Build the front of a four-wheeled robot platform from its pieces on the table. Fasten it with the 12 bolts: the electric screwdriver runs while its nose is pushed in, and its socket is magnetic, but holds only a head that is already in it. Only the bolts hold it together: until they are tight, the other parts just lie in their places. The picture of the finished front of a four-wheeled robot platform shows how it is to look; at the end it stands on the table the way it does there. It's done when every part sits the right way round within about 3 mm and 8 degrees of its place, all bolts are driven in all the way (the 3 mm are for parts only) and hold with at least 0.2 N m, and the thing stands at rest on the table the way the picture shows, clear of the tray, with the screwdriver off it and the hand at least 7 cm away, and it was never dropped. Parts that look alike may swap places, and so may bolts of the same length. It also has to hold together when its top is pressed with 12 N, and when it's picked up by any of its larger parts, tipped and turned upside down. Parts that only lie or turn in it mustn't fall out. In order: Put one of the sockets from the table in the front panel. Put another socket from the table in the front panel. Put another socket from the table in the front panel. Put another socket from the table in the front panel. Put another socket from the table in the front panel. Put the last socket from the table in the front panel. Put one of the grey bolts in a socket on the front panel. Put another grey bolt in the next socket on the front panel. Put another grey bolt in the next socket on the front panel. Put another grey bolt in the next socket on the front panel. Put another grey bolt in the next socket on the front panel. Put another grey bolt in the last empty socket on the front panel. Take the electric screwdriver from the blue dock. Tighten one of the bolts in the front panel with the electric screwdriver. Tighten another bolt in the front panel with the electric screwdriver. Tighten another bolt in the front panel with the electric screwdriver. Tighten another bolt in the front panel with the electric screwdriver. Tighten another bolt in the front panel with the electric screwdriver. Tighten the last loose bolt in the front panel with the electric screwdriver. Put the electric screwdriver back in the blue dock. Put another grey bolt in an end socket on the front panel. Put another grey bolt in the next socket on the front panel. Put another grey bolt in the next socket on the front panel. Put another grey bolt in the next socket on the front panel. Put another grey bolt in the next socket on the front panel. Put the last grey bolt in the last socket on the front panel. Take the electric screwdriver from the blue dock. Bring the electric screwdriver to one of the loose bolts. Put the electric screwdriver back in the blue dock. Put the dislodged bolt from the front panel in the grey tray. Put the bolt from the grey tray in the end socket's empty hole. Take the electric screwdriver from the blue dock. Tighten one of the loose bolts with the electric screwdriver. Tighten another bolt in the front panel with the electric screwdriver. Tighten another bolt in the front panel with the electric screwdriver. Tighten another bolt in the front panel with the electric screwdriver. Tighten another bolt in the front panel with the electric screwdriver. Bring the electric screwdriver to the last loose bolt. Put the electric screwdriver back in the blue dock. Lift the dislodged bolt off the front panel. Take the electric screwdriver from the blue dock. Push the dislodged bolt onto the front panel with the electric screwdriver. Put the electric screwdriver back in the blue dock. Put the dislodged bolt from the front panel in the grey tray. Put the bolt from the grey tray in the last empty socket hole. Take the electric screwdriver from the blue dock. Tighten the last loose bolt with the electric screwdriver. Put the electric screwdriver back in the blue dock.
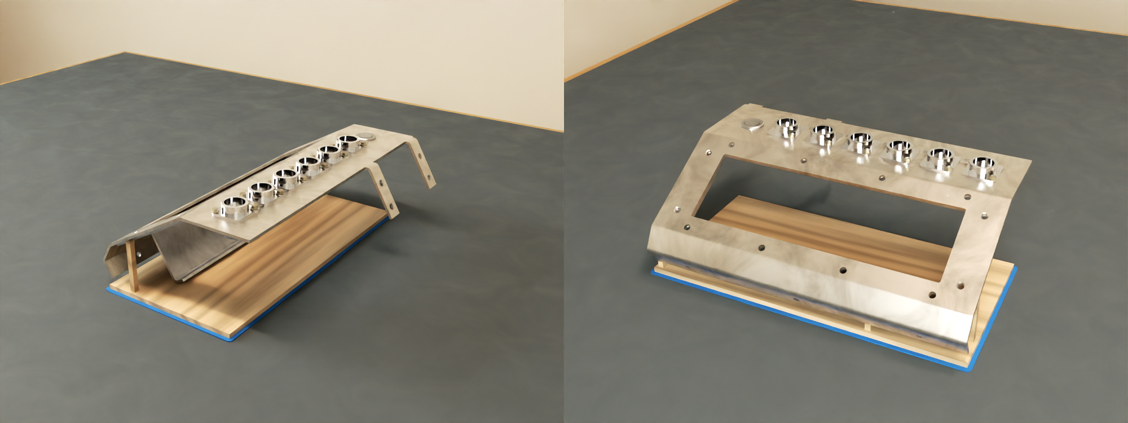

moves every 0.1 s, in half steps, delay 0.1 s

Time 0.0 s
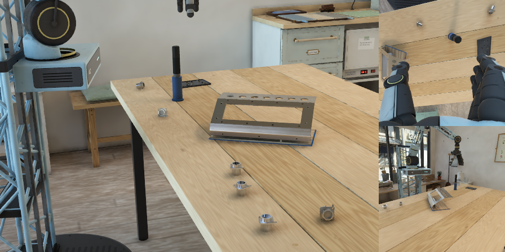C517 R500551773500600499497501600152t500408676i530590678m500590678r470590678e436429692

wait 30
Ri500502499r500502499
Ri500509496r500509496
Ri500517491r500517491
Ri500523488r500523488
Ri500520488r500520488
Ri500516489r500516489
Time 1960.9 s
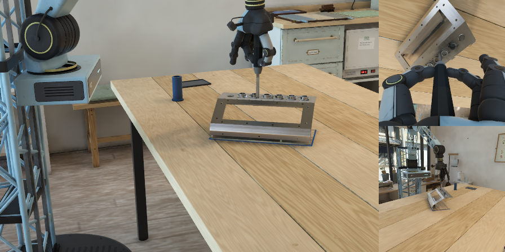C517 R551586687505600509454494589021t500474657i530595677m500519659r470595676e459448654

hold
hold
R500506500
hold
hold
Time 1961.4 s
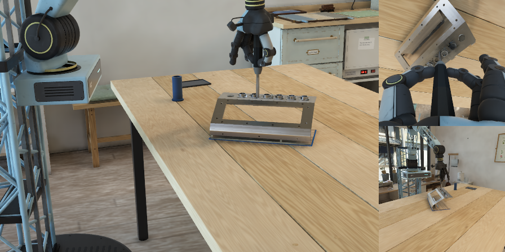C517 R551586687505600509454495588021t500474657i530595677m500519659r470595676e459448654

hold
R500506500
hold
hold
R499506502
hold
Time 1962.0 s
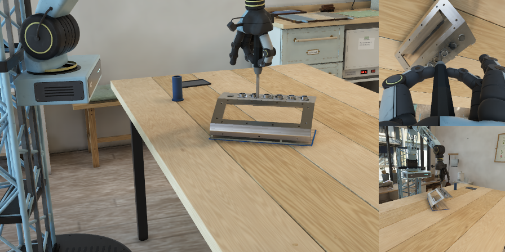C517 R551587687505600509454494589021t500474657i530595677m500519659r470595676e459448654

hold
R500506500
hold
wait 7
R502504501
R502500501
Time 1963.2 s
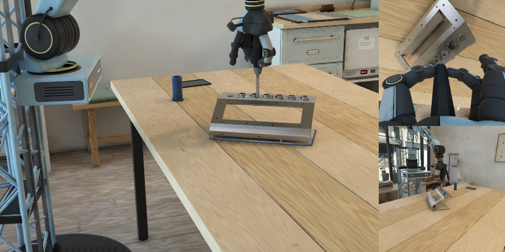C517 R551587687505600509454495589021t500474657i530595677m500519659r470595676e459448654

R500498500
R500498500
R500498500
hold
R500498500
hold
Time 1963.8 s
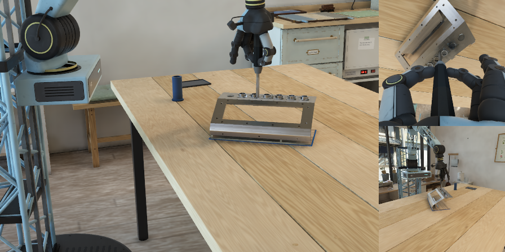C517 R551586687505600509454494589021t500474658i530595677m500519660r470595676e458448654

R500496500
R500494500
R500494500
R500492500
hold
R500492500
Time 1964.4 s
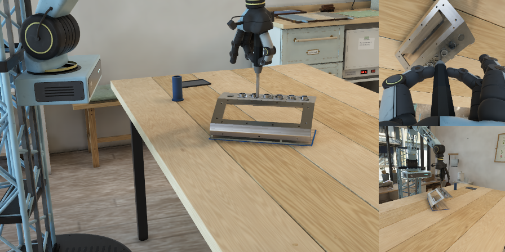C517 R552585687505600509454494589021t500474658i530595677m500519660r470595676e458448654

hold
R498496499
hold
R500498500
hold
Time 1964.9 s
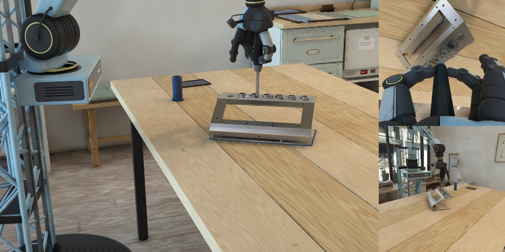C517 R551584687505600509454494589021t500474658i530595677m500519660r470595676e458448654

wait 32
Rt500513494
hold
hold
hold
hold
hold
hold
hold
hold
hold
hold
hold
hold
hold
hold
hold
hold
hold
hold
hold
R500494500
R498488499
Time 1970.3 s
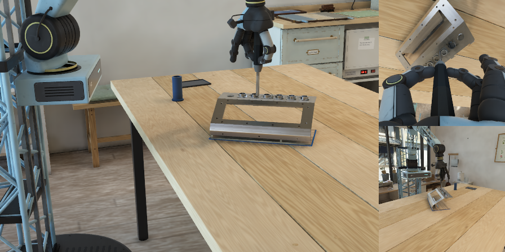C517 R552584687505600509454494589021t500474658i530595677m500519660r470595676e458448654

R494482501
R490480502500500497500
R482488506
R475496508
R474500507
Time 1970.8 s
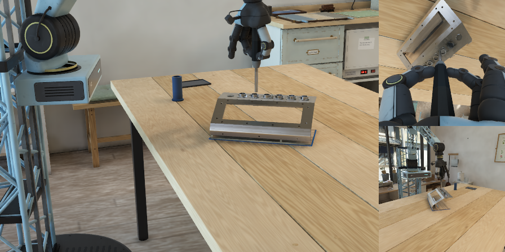C517 R549581687506599509454495589021t500474658i530595677m500519660r470595676e454446655

R476502506
R483502504501500498500
R492502504
R496502502
R499500502
